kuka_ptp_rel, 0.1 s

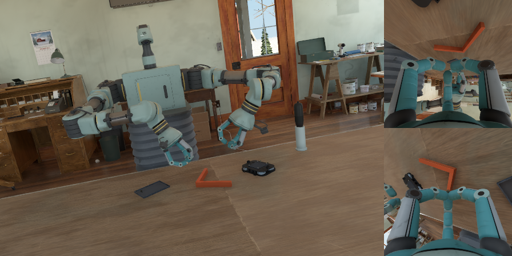R joints 79 19 -86 102 -128 75 19, 499 78 847, 17 47 -87, -68 -58 -45, 0, tips 0 -8 132, 7 4 132, -6 4 132. L joints 83 54 -85 87 -88 94 17, 499 232 883, -14 -57 -81, 94 17 -29, 12, tips 0 14 133, 12 -7 133, -12 -7 132. Torso joints 283. Base. Camera 1581 8 1247, -97 9 -24, 13 98 -15

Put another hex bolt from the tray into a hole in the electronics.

R: PTP_REL {A1 0.27, A2 -0.56, A3 -0.68, A4 0.48, A5 -0.65, A6 -2.45, A7 -4.84}
R: GRIP(0.2)
L: GRIP(11.8)
